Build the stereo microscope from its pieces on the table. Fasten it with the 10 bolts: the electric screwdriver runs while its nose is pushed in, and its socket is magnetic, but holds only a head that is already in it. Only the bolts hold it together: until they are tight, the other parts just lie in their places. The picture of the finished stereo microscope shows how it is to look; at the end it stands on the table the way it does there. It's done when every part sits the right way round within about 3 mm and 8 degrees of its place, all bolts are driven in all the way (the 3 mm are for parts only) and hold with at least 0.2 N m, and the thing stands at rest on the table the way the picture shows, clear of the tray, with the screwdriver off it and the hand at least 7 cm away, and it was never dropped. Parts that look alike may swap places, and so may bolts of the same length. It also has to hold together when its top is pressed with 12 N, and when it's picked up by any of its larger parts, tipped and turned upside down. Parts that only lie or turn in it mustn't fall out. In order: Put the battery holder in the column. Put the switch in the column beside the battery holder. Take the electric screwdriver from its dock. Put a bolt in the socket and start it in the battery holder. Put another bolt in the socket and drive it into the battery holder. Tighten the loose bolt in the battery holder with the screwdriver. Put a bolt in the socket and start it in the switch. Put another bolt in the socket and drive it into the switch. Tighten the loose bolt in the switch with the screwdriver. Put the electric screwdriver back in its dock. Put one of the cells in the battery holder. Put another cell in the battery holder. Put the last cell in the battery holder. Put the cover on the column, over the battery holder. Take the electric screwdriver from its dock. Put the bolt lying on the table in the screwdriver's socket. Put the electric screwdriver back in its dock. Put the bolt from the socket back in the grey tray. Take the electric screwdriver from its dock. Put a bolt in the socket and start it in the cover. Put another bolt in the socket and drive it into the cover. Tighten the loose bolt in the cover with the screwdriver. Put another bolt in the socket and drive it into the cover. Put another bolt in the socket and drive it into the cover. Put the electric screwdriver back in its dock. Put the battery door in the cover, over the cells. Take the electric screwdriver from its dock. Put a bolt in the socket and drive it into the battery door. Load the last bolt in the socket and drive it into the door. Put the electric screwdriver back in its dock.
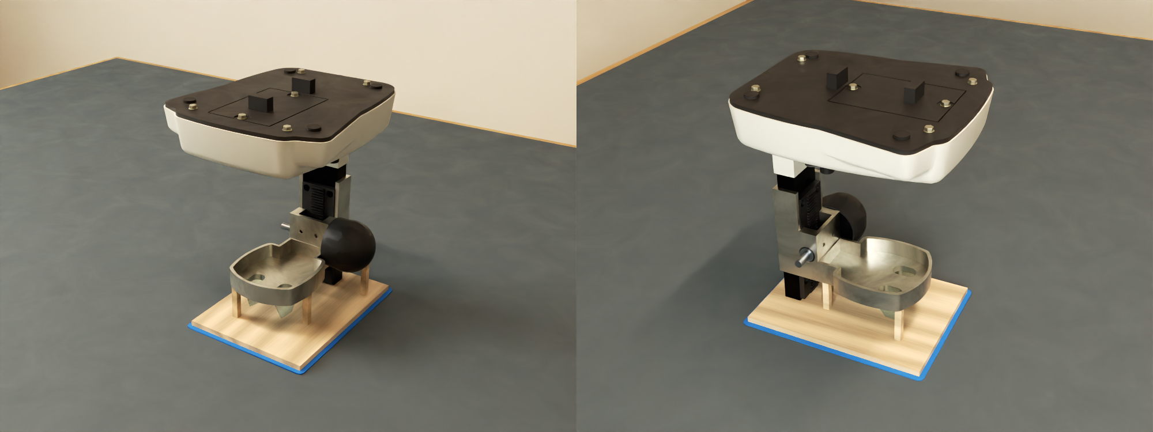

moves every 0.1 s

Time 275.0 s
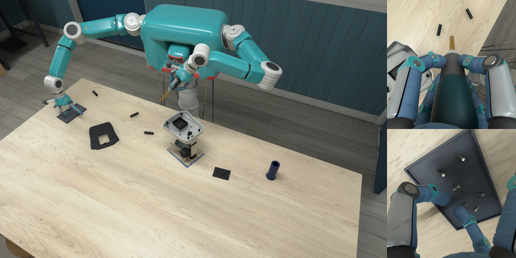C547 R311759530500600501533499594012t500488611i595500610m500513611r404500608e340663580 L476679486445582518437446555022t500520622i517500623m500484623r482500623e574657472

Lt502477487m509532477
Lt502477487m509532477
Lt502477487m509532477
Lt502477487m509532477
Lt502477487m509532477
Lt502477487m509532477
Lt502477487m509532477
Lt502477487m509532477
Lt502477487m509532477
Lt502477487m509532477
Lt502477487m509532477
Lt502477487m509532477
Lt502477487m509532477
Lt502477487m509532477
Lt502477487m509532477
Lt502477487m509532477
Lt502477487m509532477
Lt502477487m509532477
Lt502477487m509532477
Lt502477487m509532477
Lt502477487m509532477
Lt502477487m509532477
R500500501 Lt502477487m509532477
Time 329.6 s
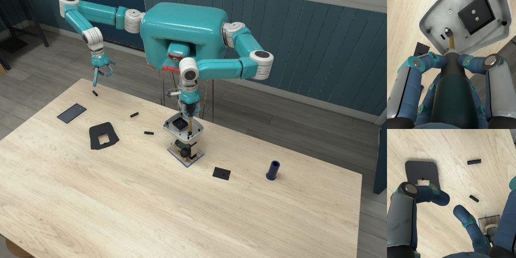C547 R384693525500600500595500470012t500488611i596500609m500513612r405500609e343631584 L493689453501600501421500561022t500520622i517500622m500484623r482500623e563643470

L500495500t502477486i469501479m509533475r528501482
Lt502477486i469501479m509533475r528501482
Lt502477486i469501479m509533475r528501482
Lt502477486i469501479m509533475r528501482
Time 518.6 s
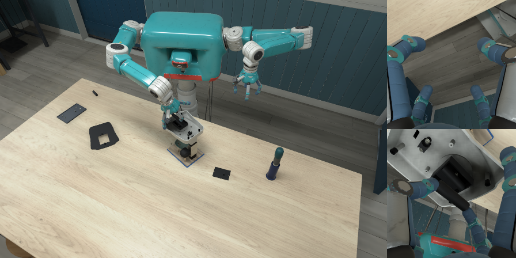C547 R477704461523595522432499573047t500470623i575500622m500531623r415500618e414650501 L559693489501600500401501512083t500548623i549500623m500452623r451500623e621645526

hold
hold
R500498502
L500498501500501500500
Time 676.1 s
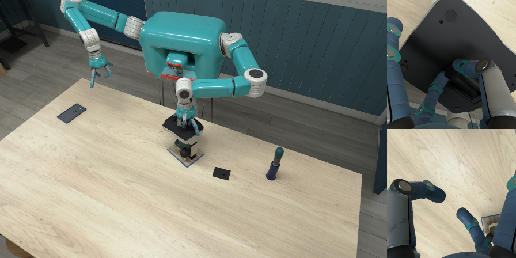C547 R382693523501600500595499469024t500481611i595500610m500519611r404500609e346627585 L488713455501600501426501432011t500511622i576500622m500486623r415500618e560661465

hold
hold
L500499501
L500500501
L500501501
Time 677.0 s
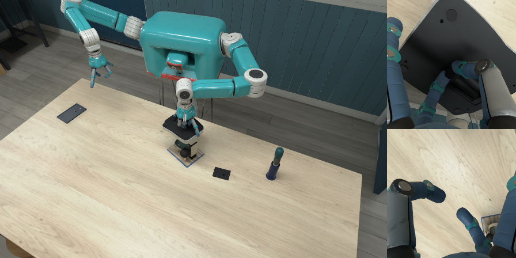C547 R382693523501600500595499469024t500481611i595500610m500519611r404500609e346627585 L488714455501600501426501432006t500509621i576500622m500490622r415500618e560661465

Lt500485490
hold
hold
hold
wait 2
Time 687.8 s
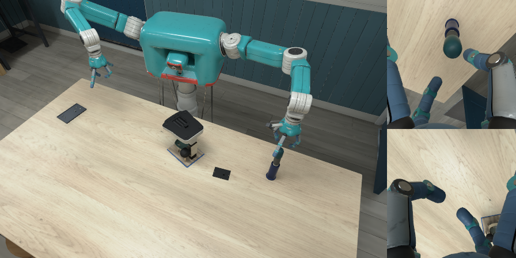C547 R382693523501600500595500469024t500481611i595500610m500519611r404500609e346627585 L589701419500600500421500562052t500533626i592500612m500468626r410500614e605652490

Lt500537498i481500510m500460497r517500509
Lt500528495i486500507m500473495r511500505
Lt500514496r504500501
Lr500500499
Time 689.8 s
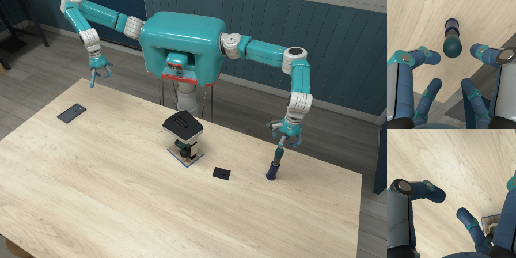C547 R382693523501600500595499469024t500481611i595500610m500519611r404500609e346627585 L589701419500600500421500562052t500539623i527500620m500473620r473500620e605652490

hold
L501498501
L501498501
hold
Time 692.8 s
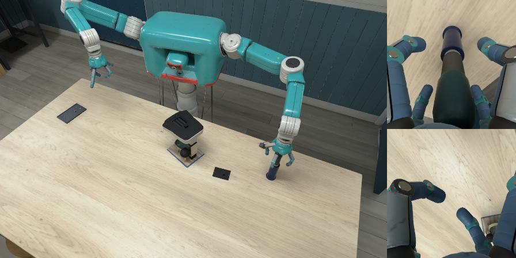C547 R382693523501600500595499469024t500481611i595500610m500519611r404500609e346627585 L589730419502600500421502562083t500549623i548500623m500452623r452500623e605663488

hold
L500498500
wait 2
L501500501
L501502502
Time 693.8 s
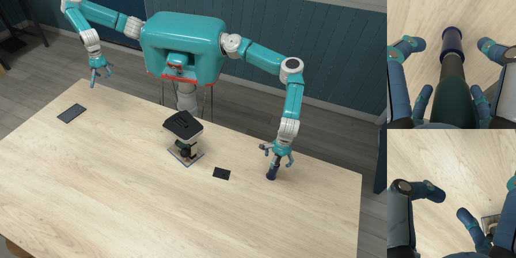C547 R382693523501600500595499469024t500481611i595500610m500519611r404500609e346627585 L589733419502600500421502562083t500549623i548500623m500452623r452500623e605664488

L500499501
hold
hold
hold
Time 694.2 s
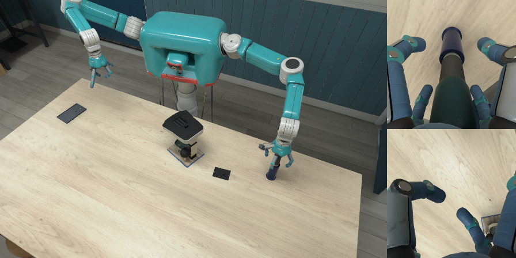C547 R382693523501600500595499469024t500481611i595500610m500519611r404500609e346627585 L589733419502600500421502562083t500549623i548500623m500452623r452500623e605664488

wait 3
Lt500495500i495500500m500505500r505500500
hold
Lt500495500i495500500r505500500
Lt500495500i495500500m500505500r505500500
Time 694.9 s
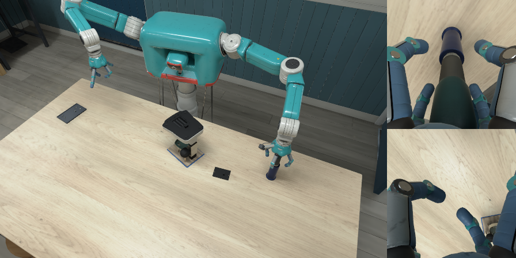C547 R382693523501600500595499469024t500481611i595500610m500519611r404500609e346627585 L589733419502600500421502562075t500544623i544500623m500456623r456500623e605664488

Lt500495500i495500500m500505500r505500500
Lt500495500i495500500m500505500r505500500
Lt500495500i495500500m500505500r505500500
Lt500495500i495500500m500505500r505500500
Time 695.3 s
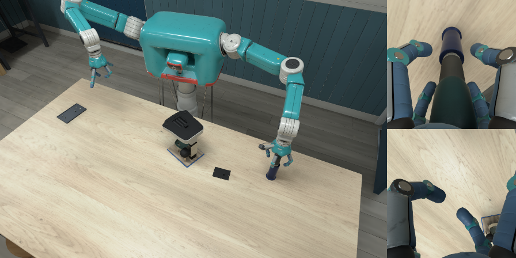C547 R382693523501600500595499469024t500481611i595500610m500519611r404500609e346627585 L589733419502600500421502562064t500538623i539500623m500461623r461500623e605664488

Lt500495500i495500500m500505500r505500500
Lt500495500i495500500m500505500r505500500
Lt500495500i495500500m500505500r505500500
Lt500495500i495500500m500506500r505500500
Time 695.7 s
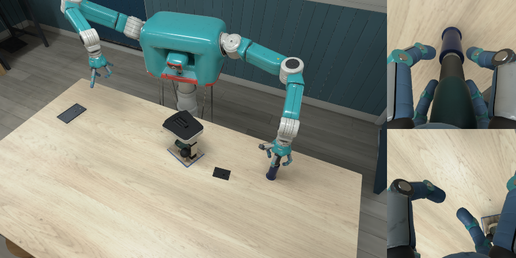C547 R382693523501600500595499469024t500481611i595500610m500519611r404500609e346627585 L589733419502600500421502562054t500533623i534500623m500466623r466500623e605664488

Lt500495500i495500500m500506500r505500500
Lt500495500i495500500m500506500r505500500
Lt500495500i495500500m500506500r505500500
Lt500495500i495500500m500506500r505500500
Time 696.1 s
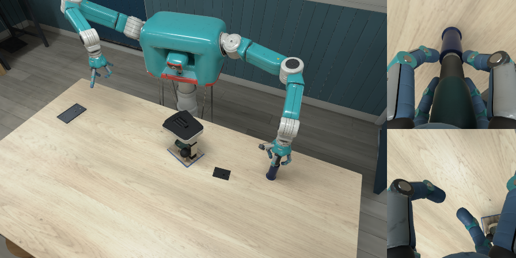C547 R382693523501600500595499469024t500481611i595500610m500519611r404500609e346627585 L589733419502600500421502562040t500526623i528500623m500473623r472500623e605664488

Lt500495500i495500500m500506500r505500500
Lt500495500i495500500m500506500r505500500
Lt500495500i495500500m500506500r505500500
Lt500495500i495500500m500506500r505500500
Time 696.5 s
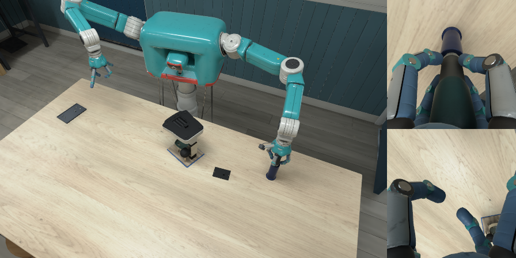C547 R382693523501600500595499469024t500481611i595500610m500519611r404500609e346627585 L589733419502600500421502562028t500520623i523500623m500479624r477500623e605664488

Lt500495500i495500500m500501499r505500500
Lt500500499i495500500r500500499
L500499500i495500500
Lt500495498i495500498m500507498r506500498
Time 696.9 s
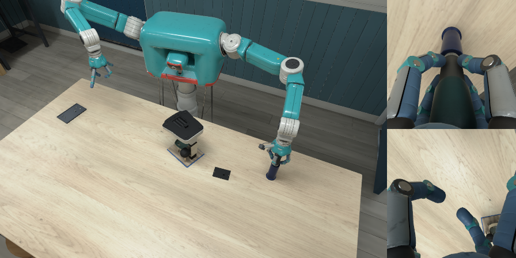C547 R382693523501600500595499469024t500481611i595500610m500519611r404500609e346627585 L589733419502600500421502562027t500520623i519500624m500479623r478500623e605664488

Lt500485494i483500491m500520491r520500491
Lt500477488i472500481m500531481r531500482
Lt500475485i468500477m500534477r535500477
hold
Lr533500478
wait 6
Lm499533477
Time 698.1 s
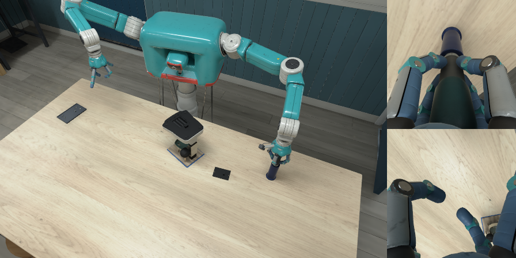C547 R382693523501600500595499469024t500481611i595500610m500519611r404500609e346627585 L589733419502600500421502562022t500517623i517500623m500481623r481500623e605664488

Lm499533477
Lm499533477
Lm499533477
Lm499533477
Lm499533477
Lm499533477
Lm499533477
Lm499533477
Lm499533477
Lm499533477
Lm499533477
Lm499533477
Lm499533477
Lm499533477
Lm499533477
Lm499533477
Li469501477m499533477
Lm499533477r533501478
Li469501477m498533477r533501478
Li469501477m498533477r533501478
Li469501477m498533477r533501478
Li469501477m498533477r533501478
Li469501477m498533477r533501478
Li469501477m498533478
Li469501477m498533478
Li469501477m498533478
Li469501477m498533478
Li469501477m498533478r533501479
Li469501477m498533478r533501479
Li469501477m498533478r533501479
Li469501477m498533477r533501478
Li469501477m498533478r533501478
Li469501477m498533478r533501478
Li469501477m498533478r533501478
Li469501477m498533478r533501478
Li469501477m498533478r533501478
Li469501477m498533478r533501478
Li469501477m498533478r533501479
Lt499476485i469501477m497533478r533501479
Lt499476485i469501477m497533478r533501478
Lt499476485i469501477m497533478r533501478
Lt499476485i469501477m497533478r533501478
Lt499476485i469501477m497533478r533501478
Lt499476485i469501477m497533478r533501478
Lt499476485i469501477m497533478r533501478
R501500500500499500500t500504500i501500499m500496500 Lt499476485i469501477m497533478r533501478
R506505500500496500500t500505500m500495500 L501496501t499476485i469501477m497533478r533501478
R513512498500491500500m500495500 L501493501t499476485i469501477m497533478r533501478
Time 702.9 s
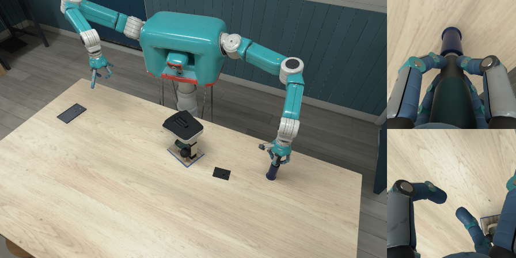C547 R383694522501600500596499471019t500484611i594500610m500516611r404500609e346627584 L589733419502600500421502562022t500517623i517500623m500481623r481500623e605664488

R524522495500483500500t500500499i502500498m500498499 L501484501t499476485i469501477m497533478r533501478
R533531493500477500500t500504497i501500499m500493495r501500501 L500474501t499476485i469501477m497533478r533501478
R537537491500474500500t500508495i498500502m500488491r504500503 L499463501t499476485i469501477m497533478r533501478
R538539490499473500500t500509495i495500504m500486491r506500505 L499457502t499476485i469501477m497533478r533501478
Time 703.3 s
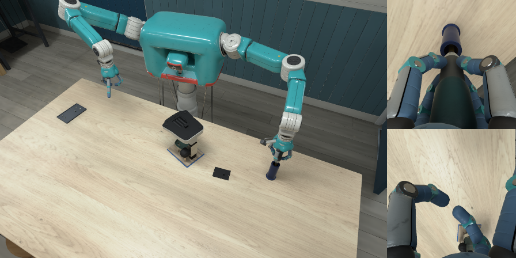C547 R396707519500600501600500502007t500489608i593500611m500509607r406500610e349627567 L589724419502600500421502562022t500517623i517500623m500481623r481500623e606660489

R538538491499473500500i494500505m500491495r506500505e517508445 L500454502t499476485i469501477m497533478r533501478
R538537493500473499500t500495505i504500497m500508507r496500496 L499454503t499476485i469501477m497533478r533501478
R539537493500472499500i505500496 L495456507t499476485i469501477m497533478r533501478
R538536492499473500500i504500497r497500497 L488461513t499476485i469501477m497533478r533501478
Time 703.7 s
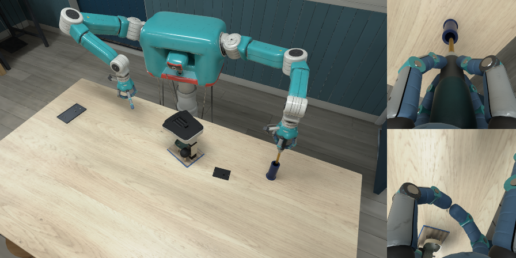C547 R412725515500600501591499542006t500489610i592500612m500508609r408500612e358633543 L588705421502600500421502562022t500517623i517500623m500481623r481500623e606653491

R539535491499473500500i503500497e531523451 L478465523t499476485i469501477m497533478r533501478
R539534491500473500500i503500497 L470469532t499476485i469501477m497533478r533501478
R538536492500473499500r498500498 L466472535t499476485i469501477m497533478r533501478
R537537492499473499500i502500498r497500497 L465474534t499476485i469501477m497533478r533501478
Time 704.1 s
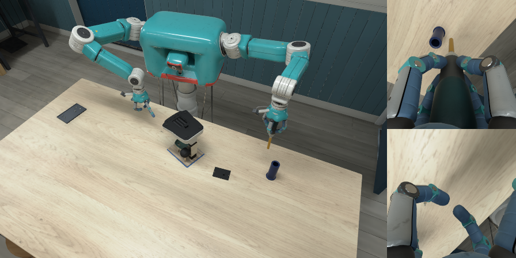C547 R429741511500600501566499575012t500487611i595500609m500512611r410500613e372645524 L576692432502600499421502562022t500517623i517500623m500481623r481500623e609647496

R536534489499476500500e538528471 L465475534501500501500t499476485i469501477m497533478r533501478
R534530486499480500500 L465475536t499476485i469501477m497533478r533501478
R529523482499487500500 L466474537t499476485i469501477m497533478r533501478
R524516479500493500500 L466473538t499476485i469501477m497533478r533501478e498488502
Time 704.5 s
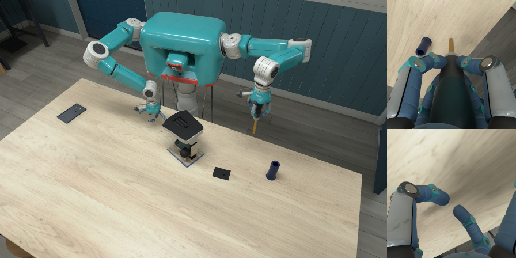C547 R444755505500600501541500591012t500487611i596500608m500512611r410500614e387657513 L561682447502600500421502562022t500517623i517500623m500481623r481500623e610644498

R523512478 L465473538t499476485i469501477m497533478r533501478
R522509479 L465472537t499475485i469501477m497533478r533501478
R516506484 L466472537t499475485i469501477m497533478r533501478
R509503490 L469473536500500501500t499476485i469501477m497533478r533501478
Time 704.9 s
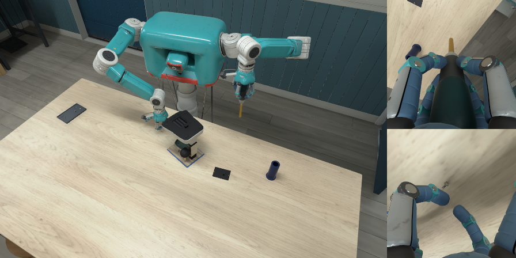C547 R452760496499600501539499592012t500487611i596500608m500512611r410500614e396663510 L546671463502600500421502562022t500517623i517500623m500481623r481500623e606640495

R504501496499500499500 L476479528t499476485i469501477m497533478r533501478
L485485518t499476485i469501477m497533478r533501478
L492491509t499476485i469501477m497533478r533501478
Lt499476485i469501477m497533478r533501478
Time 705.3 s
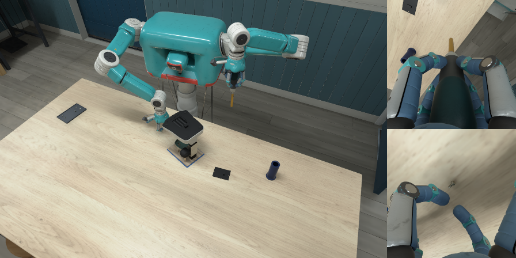C547 R454761495500600501539499592012t500487611i596500608m500512611r410500614e397664510 L539665471501600499421501562022t500517623i517500623m500481623r481500623e603637492

Lt499476485i469501477m497533478r533501478
Lt499476485i469501477m497533478r533501478
Lt499476484i469501477m497533478r533501477
Lt499476484i469501477m496533478r533501477
Lt499476484i469501477m496533478r533501477
Lt499476485i469501477m496533478r533501477
Lt499476485i469501477m496533478r533501477
Lt499476485i469501477m496533478r533501477
Lt499476485i469501477m496533478r533501477
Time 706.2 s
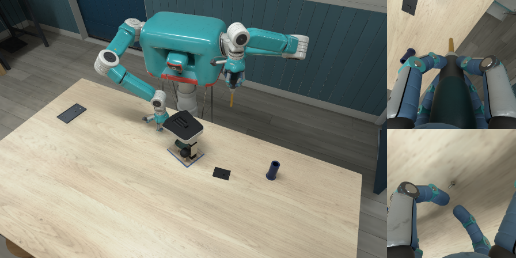C547 R453761495500600501539499592012t500487611i596500608m500512611r410500614e397664510 L538665471501600500421501562022t500517623i517500623m500481623r481500623e603638492

Lt499476485i469501477m496533478r533501477
Lt499476485i469501477m496533478r533501477
Lt499476485i469501477m496533478r533501477
Lt499476485i469501477m496533478r533501477
Lt499476485i469501477m496533478r533501477
Lt499476485i469501477m496533478r533501477
Lt499476485i469501477m496533478r533501477
Lt499476485i469501477m496533478r533501477
Lt499476485i469501477m496533478r533501477
Lt499476485i469501477m496533478r533501477
Lt499476485i469501477m496533478r533501477
Lt499476485i469501477m496533478r533502477
Lt499476485i469501477m496532478r533502477
Lt499476485i469501477m496532478r533502477
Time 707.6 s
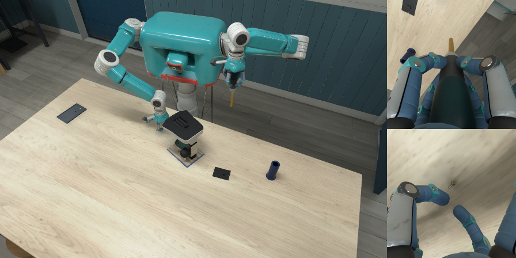C547 R453761495500600501539499592012t500487611i596500608m500512611r410500614e397664510 L538665471501600500421501562022t500517623i517500623m500481623r481500623e603638492

Lt499476485i469501477m496532478r533502477
Lt499476485i469501477m496532478r533502477
Lt499476485i469502477m496532478r533502477
R500499500500499500500 Lt499476485i469502477m496532478r534502477
R499503500500495500500 Lt499476485i469502477m496532478r534502477
R499508500500491500500 Lt499476485i469502477m496532478r534502477
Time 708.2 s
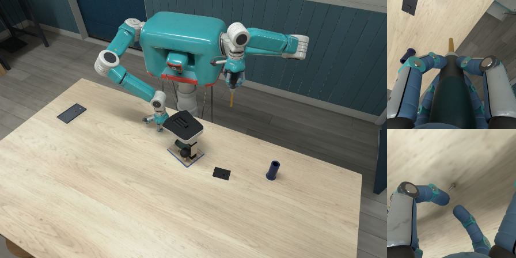C547 R453762495500600501534499594012t500487611i596500608m500512611r410500614e397665510 L538665471501600500421501562022t500517623i517500623m500481623r481500623e603638492

R498512500500488500500 Lt499476485i469502477m496532478r533502477
R498513500500488500500 Lt499476485i469502477m496532479r534502477
R499511500499493500500 Lt499476485i469502477m496532479r534502477
R500507500 Lt499476485i469502477m496532478r534502477
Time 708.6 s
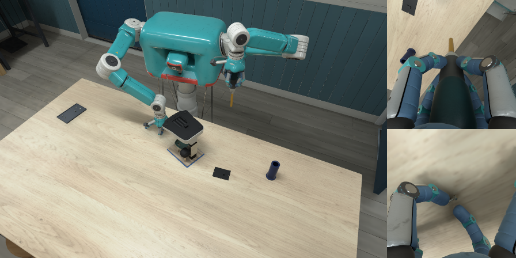C547 R453768494500600500522500598012t500487611i596500608m500512611r410500614e398669510 L538665471501600500421501562022t500517623i517500623m500481623r481500623e603638492

R500504500 Lt499476485i469502477m496532478r534502477
R499502500r495500496 Lt499476485i469502477m496532479r534502477
Lt499476485i469502477m496532479r534502477
R500501500501500501500r495500496 Lt499476485i469502477m496532479r534502477
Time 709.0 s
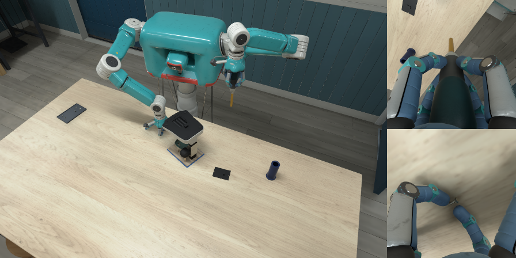C547 R453768494501600500521500598012t500488611i596500608m500513611r406500611e398670510 L539665471501600500421501562022t500517623i517500623m500481623r481500623e603638492

Rr495500495 Lt499476485i469502477m496532479r534502477
R500500501r498500498 Lt499476485i469502477m496532479r534502477
Rt500501501m500498501 Lt499476485i469502477m496532479r534502477
Rt500504501m500496501 Lt499476485i469502477m496532479r534502477
Lt499476485i469502477m496532479r534502477
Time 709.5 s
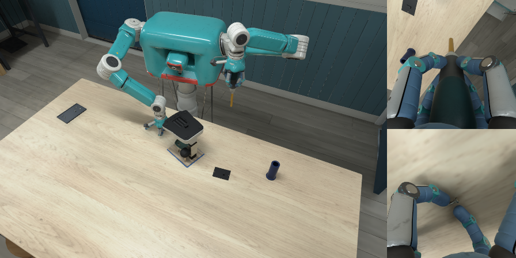C547 R453768494500600501521499598011t500488611i596500608m500513611r406500610e398670510 L539665471501600500421501562022t500517623i517500623m500481623r481500623e603638492

Rt500504500m500495500 Lt499476486i469502477m496532479r534502477
Rt500505500m500495500 Lt499476486i469502477m496532479r534502477
Rm500495500 Lt499476485i469502477m496532479r534502477
Rt500504500m500495500 Lt499475485i469502477m496532479r534502477
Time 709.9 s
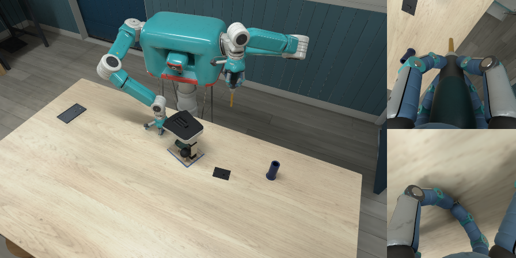C547 R453768494500600501521499598000t500494611i596500608m500507611r406500610e398670510 L539665471501600500421501562022t500517623i517500623m500481623r481500623e603638492

Rt500500501m500495500 Lt499475485i469502477m496532479r534502477
Rt500501499i499500501m500498498r499500499 Lt499476485i469502477m496532479r534502477
Rt500502498i496500503m500497497r501500501 Lt499476485i469502477m496532479r534502477
Ri495500504r503500502 Lt499476485i469502477m496532479r534502477
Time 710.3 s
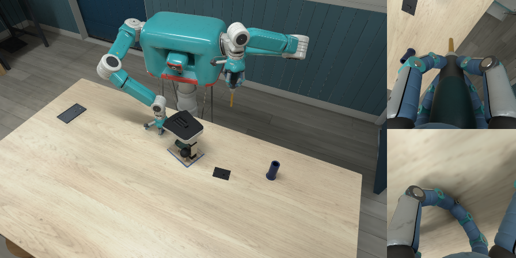C547 R453768494500600501521499598000t500495610i595500609m500506610r406500611e398670510 L539665471501600500421501562022t500517623i517500623m500481623r481500623e603638492

R499500501i495500504r504500503 Lt499476485i469502477m496532479r534502477
Ri496500503 Lt499476485i469502477m496532479r534502477
Ri495500504r505500504 Lt499476485i469502477m496532479r534502477
Rr505500504 Lt499476485i469502477m496532479r534502477
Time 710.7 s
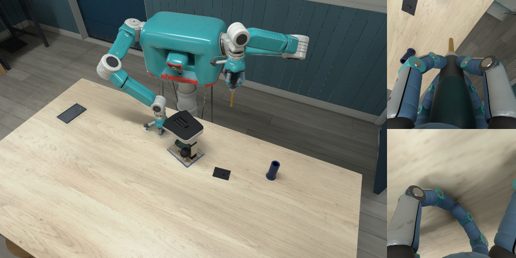C547 R453768494500600501521499598000t500495610i593500611m500506610r407500611e398670510 L539665471501600500421501562022t500517623i517500623m500481623r481500623e603638492

Lt499476485i469502477m496532479r534502477
Ri495500504 Lt499476485i469502477m496532479r534502477
Rr505500504 Lt499476485i469502477m496532479r534502477
Lt499476485i469502477m496532479r534502477
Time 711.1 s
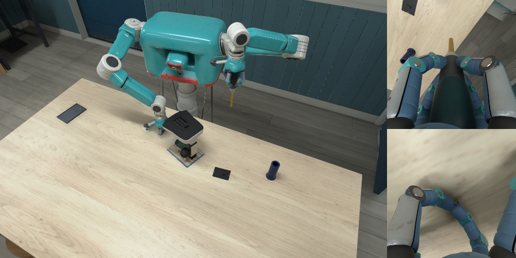C547 R453768494500600501521499598000t500495610i592500612m500506610r407500612e398670510 L539665471501600500421501562022t500517623i517500623m500481623r481500623e603638492

Lt499476485i469502477m496532479r534502477
Ri495500504r504500503 Lt499476485i469502477m496532479r534502477
Lt499476485i469502477m496532479r534502477
Lt499476485i469502477m496532479r534502477
Lt499476485i469502477m496532479r534502477
Rr505500504 Lt499476485i469502477m496532479r534502477
Lt499476485i469502477m496532479r534502477
Lt499476485i469502477m496532479r534502477
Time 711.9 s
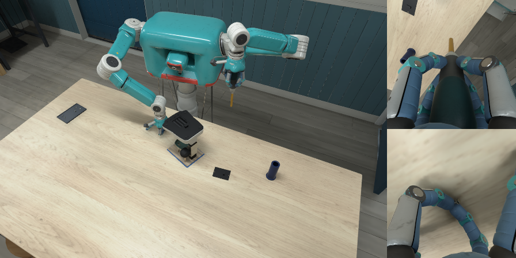C547 R453768494500600501521499598000t500495610i592500612m500506610r407500612e398670510 L539665471501600500421501562022t500517623i517500623m500481623r481500623e603638492

Ri496500503r504500503 Lt499476485i469502477m495532479r534502477
Lt499476485i469502477m495532479r534502477
Lt499476485i469502477m495532479r534502477
Lt499476484i469502477m495532479r534502476
Rr505500504 Lt499476484i469502477m495532479r534502476
Lt499476485i469502477m495532479r534502477
Lt499476485i469502477m495532479r534502477
Rr504500503 Lt499476485i469502477m495532479r534502477
Lt499476485i469502477m495532479r534502477
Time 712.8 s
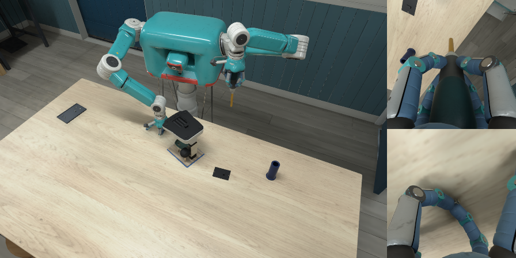C547 R453768494500600501521499598000t500495610i592500612m500506610r407500612e398670510 L539665471501600500421501562022t500517623i517500623m500481623r481500623e603638492

Lt499476485i469502477m495532479r534502477
Lt499476485i469502477m495532479r534502477
Rr505500504 Lt499476485i469502477m495532479r534502476
Lt499476485i469502477m495532479r534502476
Lt499476485i469502477m495532479r534502477
Rr504500503 Lt499476485i469502477m495532479r534502477
Lt499476485i469502477m495532479r534502477
Lt499476485i469502477m495532479r534502477
Lt499476485i469502477m495532479r534502477
Rr505500504 Lt499476485i469502477m495532479r534502476
Rm500497499 Lt499476485i469502477m495532479r534502476
Lt499476485i469502477m495532479r534502477
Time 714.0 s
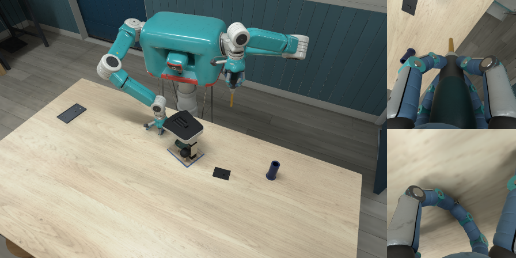C547 R453768494500600501521499598000t500495610i592500612m500506610r407500612e398670510 L539665471501600500421501562022t500517623i517500623m500481623r481500623e603638492

Rt500503497m500496497r504500503 Lt499476485i469502477m495532479r534502477
Rt500506495m500491493 Lt499476485i469502477m495532479r534502477
R500499501t500509493i495500504m500488490r505500504 Lt499476485i469502477m495532479r534502477
R500496501e502495499 Lt499476485i469502477m495532479r534502477
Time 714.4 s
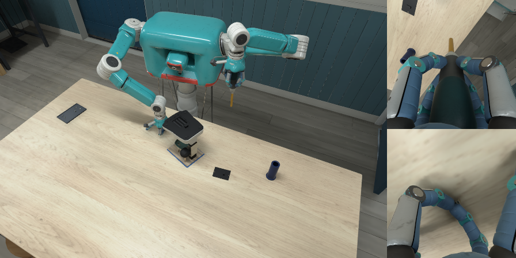C547 R453768494500600501521499598000t500495610i592500612m500506610r407500612e398670510 L539665471501600500421501562022t500517623i517500623m500481623r481500623e603638492

R500492500t500509493m500487490 Lt499476485i469502477m495532480r534502477
R500486501i494500504r506500504 Lt499476485i469502477m495532480r534502477
R497480504r504500503 Lt499476485i469502477m495532479r534502477
R490478512 Lt499476485i469502477m495532479r534502477
